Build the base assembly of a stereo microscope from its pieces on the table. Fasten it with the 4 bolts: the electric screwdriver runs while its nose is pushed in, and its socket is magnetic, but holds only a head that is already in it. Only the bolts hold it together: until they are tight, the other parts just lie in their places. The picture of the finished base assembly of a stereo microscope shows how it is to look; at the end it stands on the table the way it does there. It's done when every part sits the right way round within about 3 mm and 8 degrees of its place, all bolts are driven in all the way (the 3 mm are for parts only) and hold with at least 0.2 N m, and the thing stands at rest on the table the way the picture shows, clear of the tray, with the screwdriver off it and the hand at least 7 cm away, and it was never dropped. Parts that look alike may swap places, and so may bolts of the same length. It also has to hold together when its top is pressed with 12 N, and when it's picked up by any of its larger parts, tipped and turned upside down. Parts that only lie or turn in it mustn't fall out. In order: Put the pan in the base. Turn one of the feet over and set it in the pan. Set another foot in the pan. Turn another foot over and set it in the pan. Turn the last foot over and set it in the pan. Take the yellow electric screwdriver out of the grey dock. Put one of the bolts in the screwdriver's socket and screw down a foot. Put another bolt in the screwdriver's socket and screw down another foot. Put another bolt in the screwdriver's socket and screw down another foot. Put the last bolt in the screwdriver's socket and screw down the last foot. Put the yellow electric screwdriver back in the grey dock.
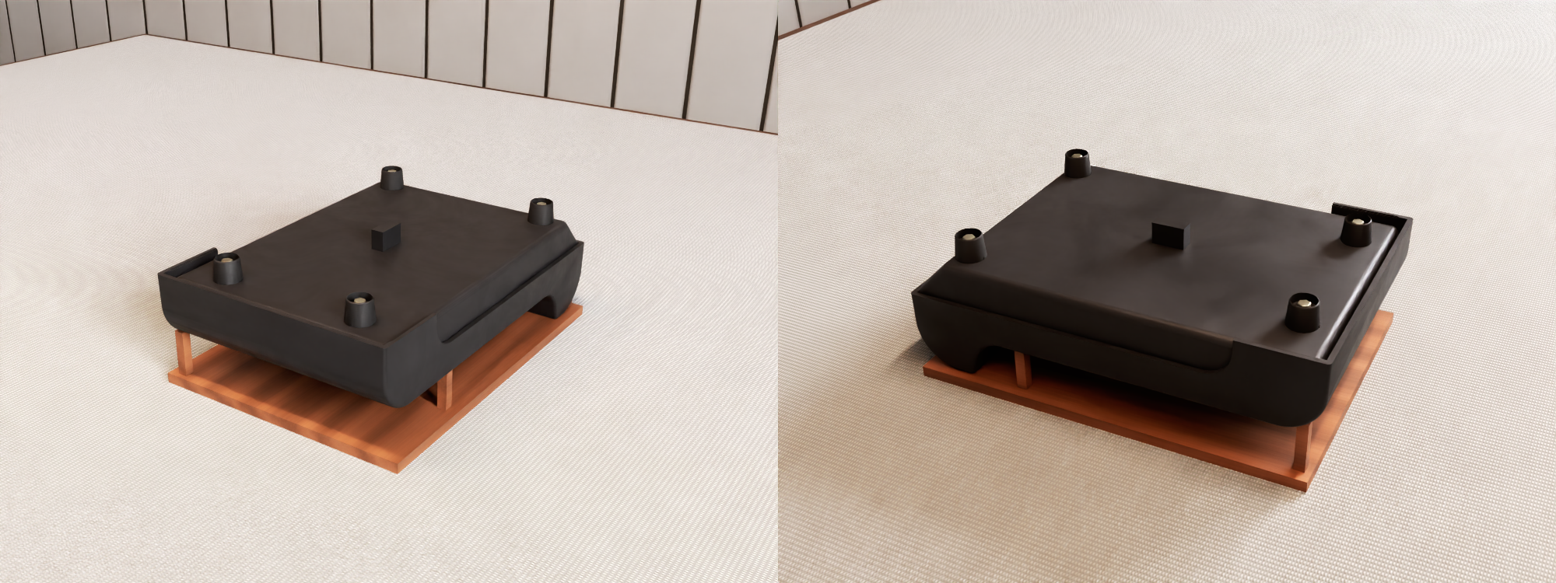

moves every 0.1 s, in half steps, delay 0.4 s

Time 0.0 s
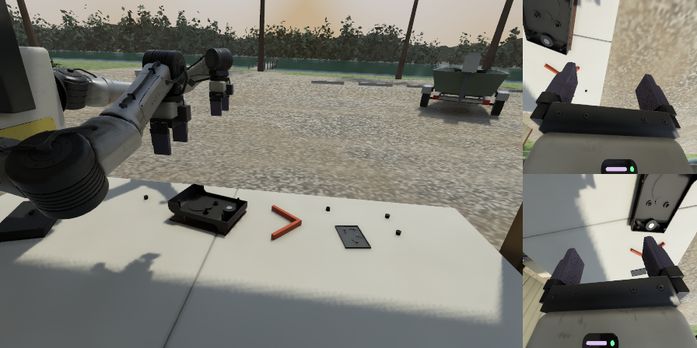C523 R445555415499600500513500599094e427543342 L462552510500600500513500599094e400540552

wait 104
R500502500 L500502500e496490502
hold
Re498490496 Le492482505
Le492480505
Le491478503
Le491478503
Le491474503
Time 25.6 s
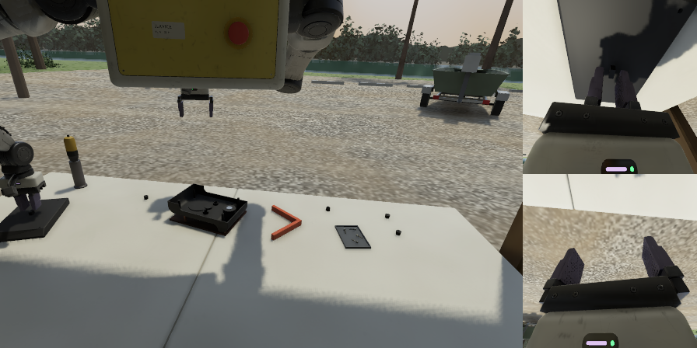C523 R441555506500600499401500487094e522517500 L318620443500600500403500476022e321507397

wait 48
L500504500
L498510499
L497516498
L497518498
L498514499503498499500
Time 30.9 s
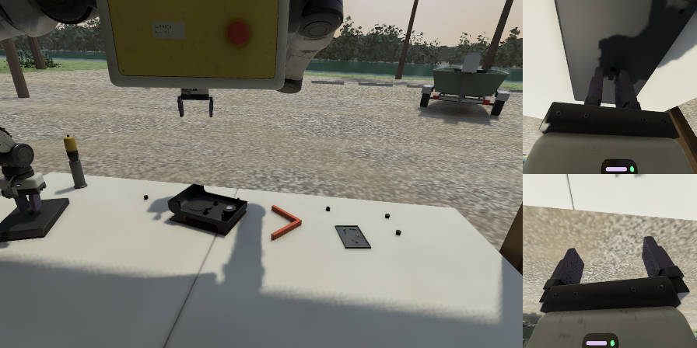C523 R441555506500600499401500487094e522517500 L318621443500600500403500476022e321507397

L500510500
L500506500500500500500
hold
hold
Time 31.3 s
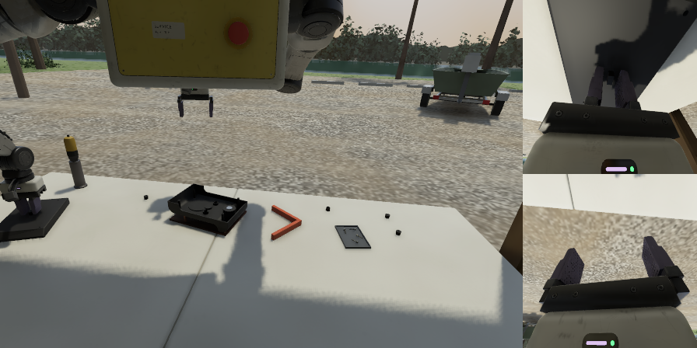C523 R441555506500600499401500487094e522517500 L317624443500600500403500476022e322510398

L499500502500500500478
hold
L500500500
hold
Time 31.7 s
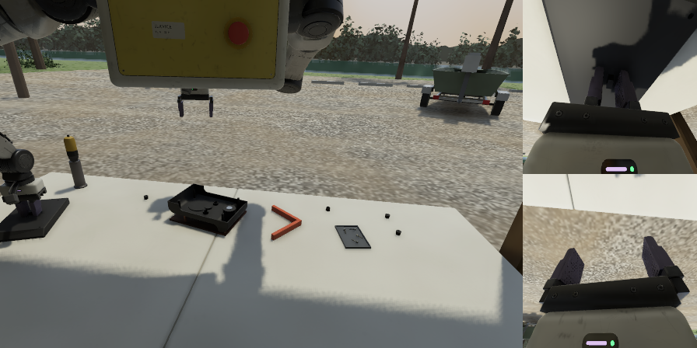C523 R441555506500600499401500487094e522517500 L317625443500600501403500475022e322511398

hold
hold
hold
hold
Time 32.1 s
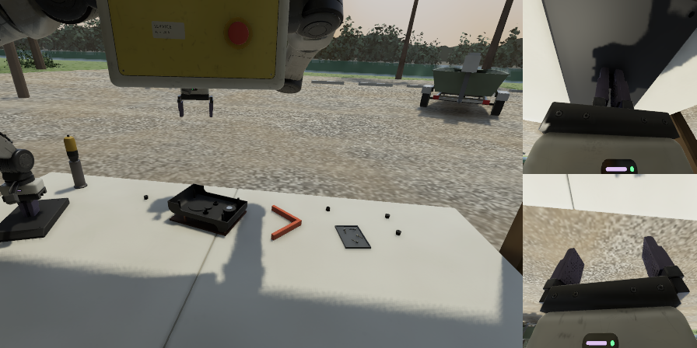C523 R441555506500600499401500487094e522517500 L317625443500600501403500475008e322511398

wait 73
L500494500
L503486499
L510474499500498500500
L523466501500494500500
L547462502498490499500
L572464504498486499500
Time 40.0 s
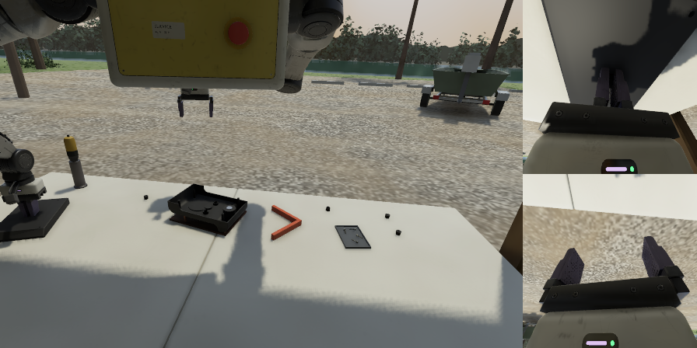C523 R441555506500600499401500487094e522517500 L317625443500600501403500475007e322511398

L589470503498482499500
L597474501498480499500
L600476501497480501500e501506506
L602478502497480501500
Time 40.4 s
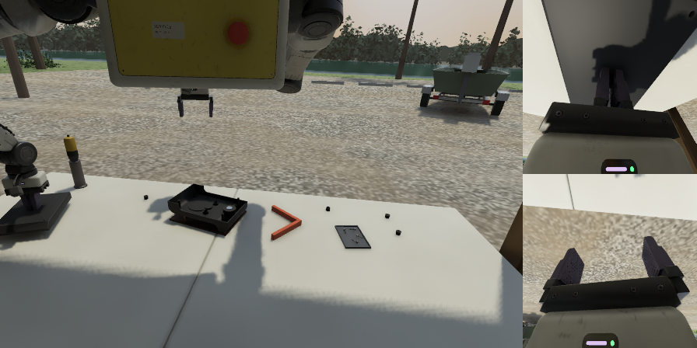C523 R441555506500600499401500487094e522517500 L323618443500600500404500471007e320505396

L602480505498480499500
L603482503498480499500
L602482505498480499500
L602482505498480499500
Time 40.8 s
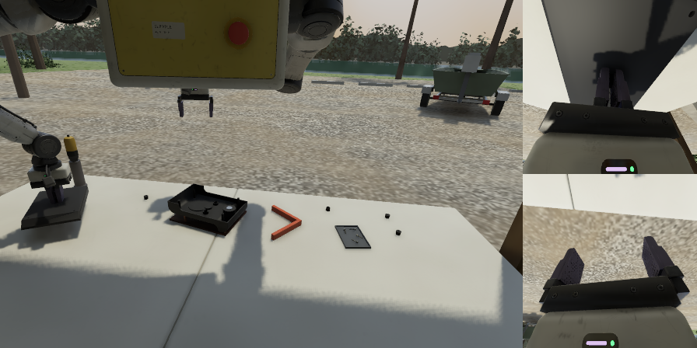C523 R441555506500600499401500487094e522517500 L344612443500600499409499458007e320504396

L603482503498480499500
L603482503497482501500
L603482503497482501500e535562523
L602482505497480501500
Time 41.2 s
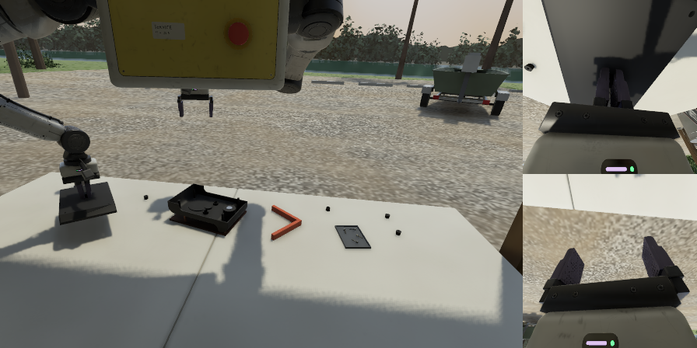C523 R441555506500600499401500487094e522517500 L366608444501600497417499444007e323511398

L602482502497480501500
L604482498498480499500
L603484500498480499500
L602486502497480501500
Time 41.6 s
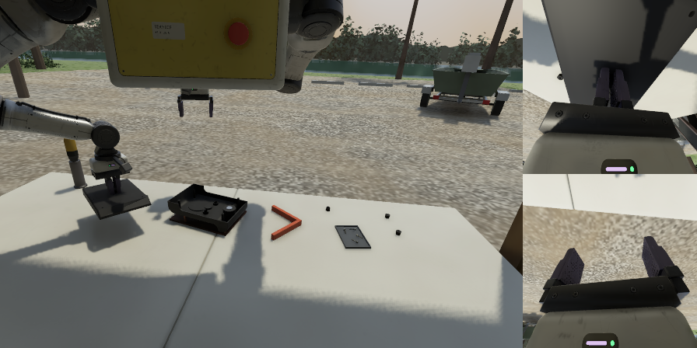C523 R441555506500600499401500487094e522517500 L389604445501600496426498433007e329525401

L602486505497482501500e580568531
L602486505497482501500
L602486505499480502500
L602490502497480501500e595554523
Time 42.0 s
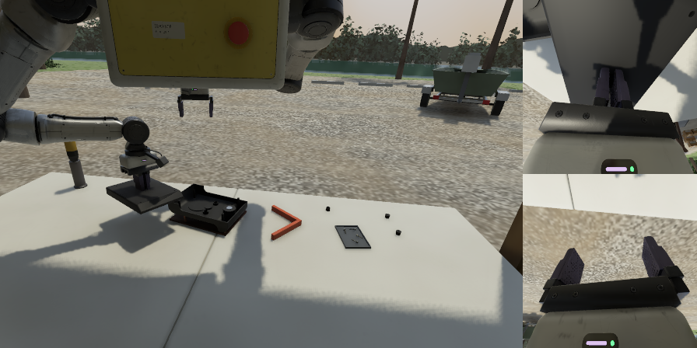C523 R441555506500600499401500487094e522517500 L412600445502600494438496422007e342541406

L594498502498482499500
L582506503500484500500
L558514499499490502500
L534522499499494502500
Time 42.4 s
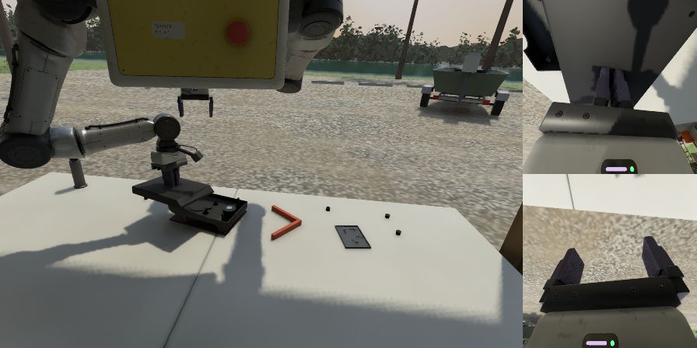C523 R441555506500600499401500487094e522517500 L434597446501600493450494414007e361555412

L514522500
L504516501
L500508500
hold
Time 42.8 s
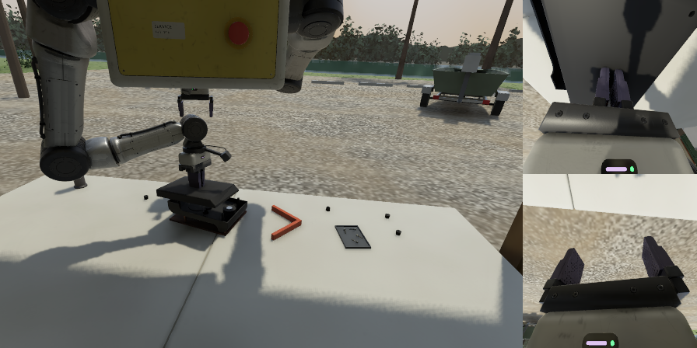C523 R441555506500600499401500487094e522517500 L452598446502600491460493408007e378563415

hold
hold
hold
hold
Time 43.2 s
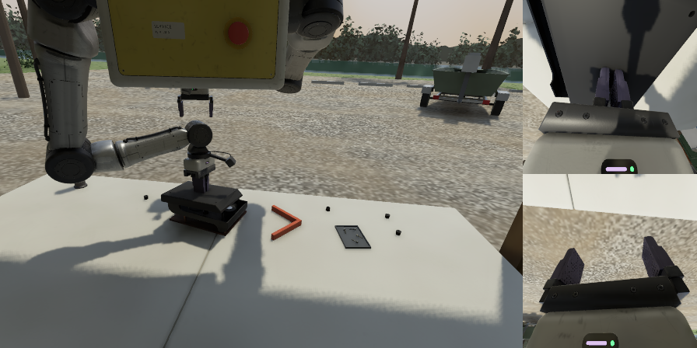C523 R441555506500600499401500487094e522517500 L454602446502600491462493408007e381564414

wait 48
L502502508
L507504519e505498518
L511504531
L514506540502498501500
L513510535
L509514523
L506514513
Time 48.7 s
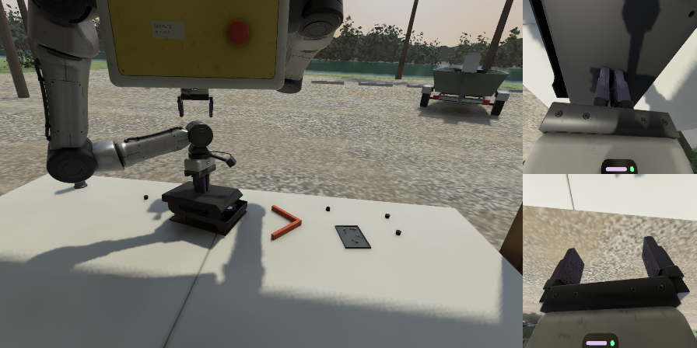C523 R441555506500600499401500487094e522517500 L455603448502600491461492408007e381564416

L503510509
L503506507
L501504506503500499500
L499504504
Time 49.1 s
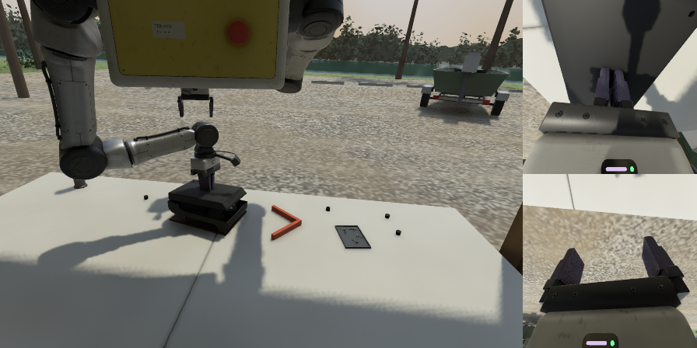C523 R441555506500600499401500487094e522517500 L457605455501600492462493408007e385564420

L499506502504500498500
L499508502504502498500
L499510502
L499512502503502499500
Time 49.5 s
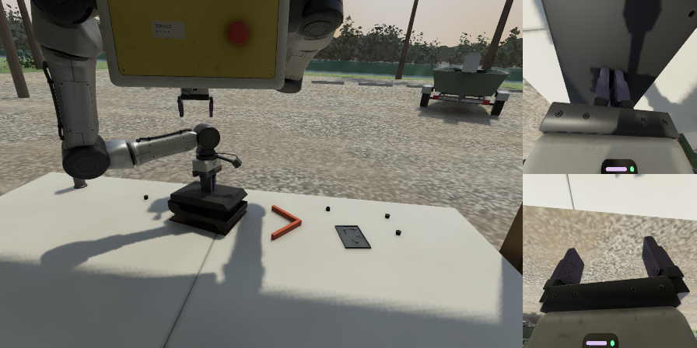C523 R441555506500600499401500487094e522517500 L458607457501600493462494408007e386564421

L496514502502502501500
L494514501
L496512502
L499510502501500503500
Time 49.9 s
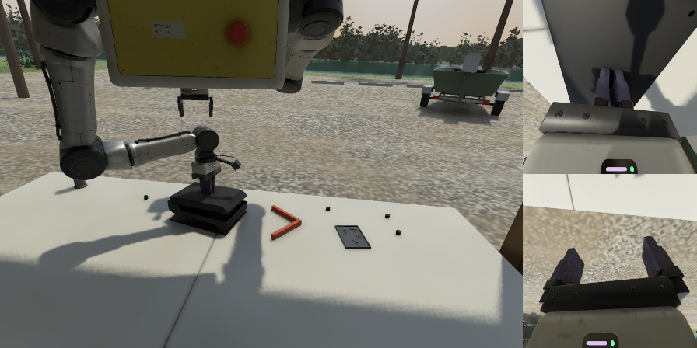C523 R441555506500600499401500487094e522517500 L457609457502600494462496408007e385564420

L500506500502500504500
L502504501502500504500
L500504500502500504500
L502504501
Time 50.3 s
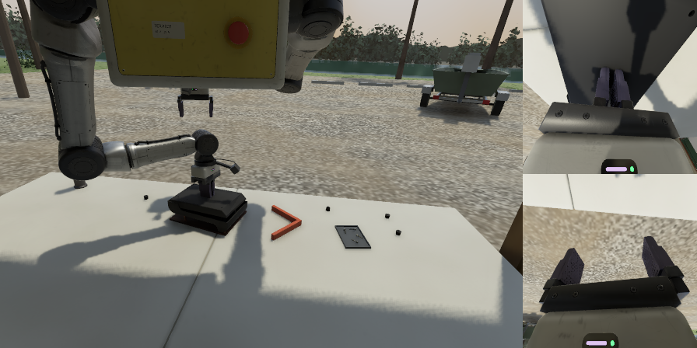C523 R441555506500600499401500487094e522517500 L457612457502600495461496408007e385564419

L501502503501498503500
L501502503500498500500
L502502501504498498500
L502504501505498496500e493500500
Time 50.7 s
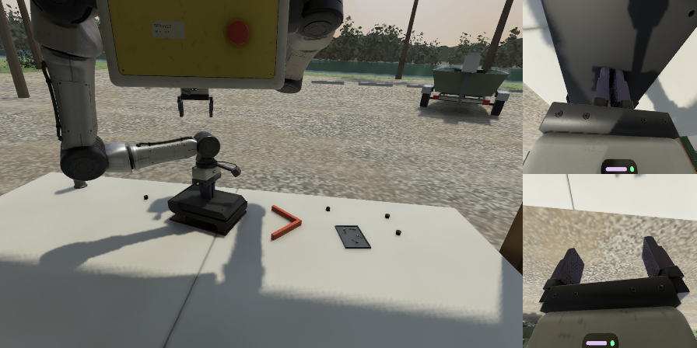C523 R441555506500600499401500487094e522517500 L457613457498600497462496408007e386565419

L502504501504500498500
L500502500503500499500
hold
hold
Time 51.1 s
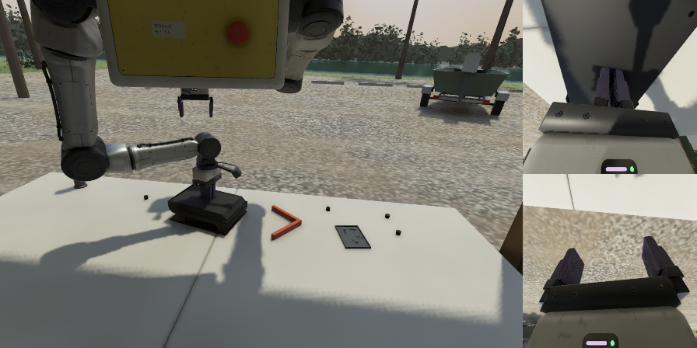C523 R441555506500600499401500487094e522517500 L457614457498600498462498407007e386565419

hold
hold
hold
hold
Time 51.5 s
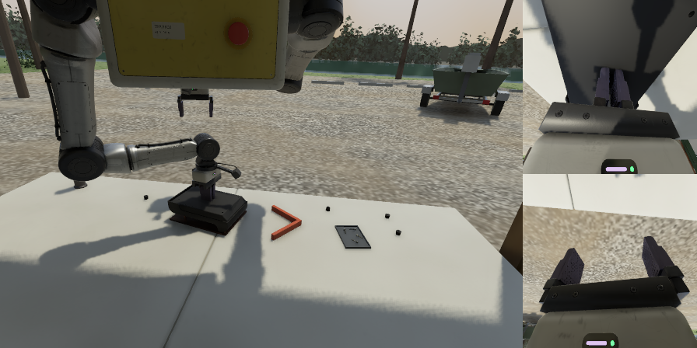C523 R441555506500600499401500487094e522517500 L457614457499600500462500407007e385565419

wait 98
L500502500500500500519
hold
hold
hold
hold
L502502501
L502498501
L502492501
L493484503502502501500
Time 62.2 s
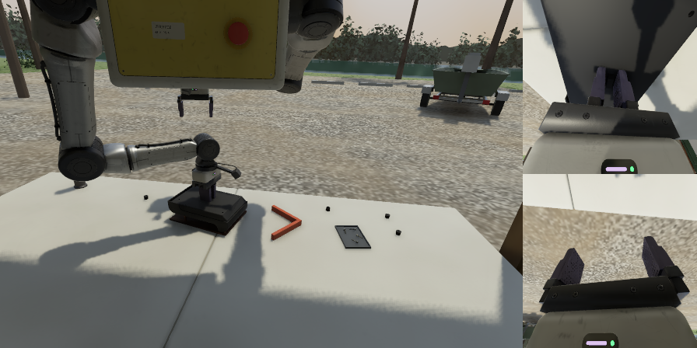C523 R441555506500600499401500487094e522517500 L457614457499600500462500407021e385565419

L480476509502504501500
L460474517500508500500
L438482526498514499500
L419494533498520499500e430468516
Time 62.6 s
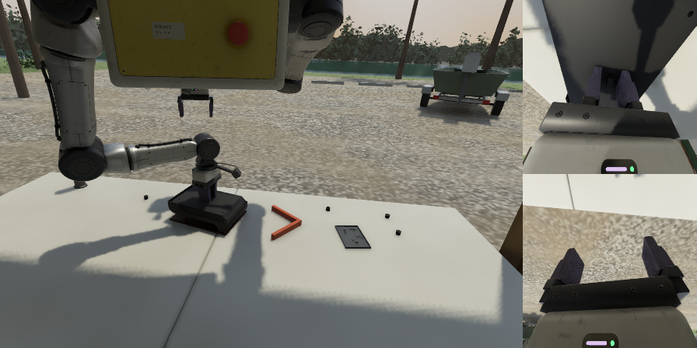C523 R441555506500600499401500487094e522517500 L457614457499600500462500407026e385565419

L410504539500522500500
L406512541500520500500
L407516540498520499500
L407516540500522500500e436458511
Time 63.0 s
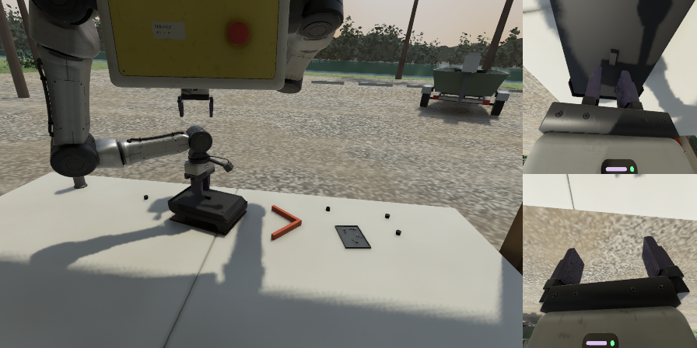C523 R441555506500600499401500487094e522517500 L449609460499600501456500410026e377562421

L407518540500522500500
L407520540500522500500
L408522538500522500500
L413526534500520500500
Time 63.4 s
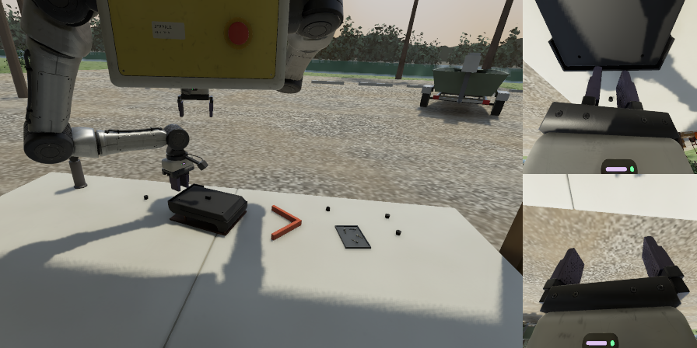C523 R441555506500600499401500487094e522517500 L429611469500600500442500418026e362554423

L420532531500518500500
L438534526500514500500
L461536515500510500500
L481534507500506500500
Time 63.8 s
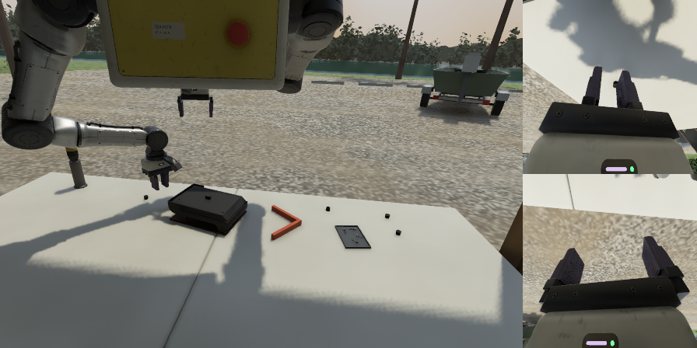C523 R441555506500600499401500487094e522517500 L408615478500600500429500429026e351545424

L494524501
L500512500
hold
L500502500
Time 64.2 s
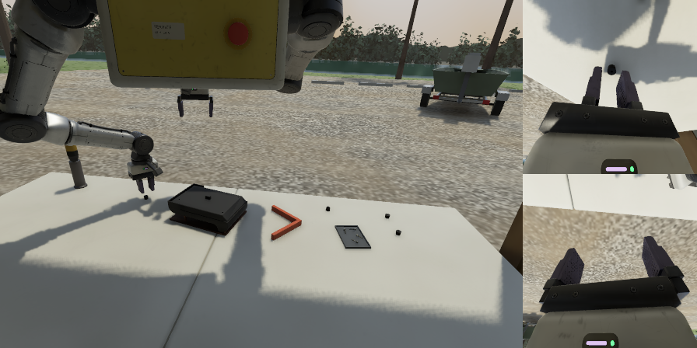C523 R441555506500600499401500487094e522517500 L394623483500600500422500438026e348542425

hold
hold
hold
hold
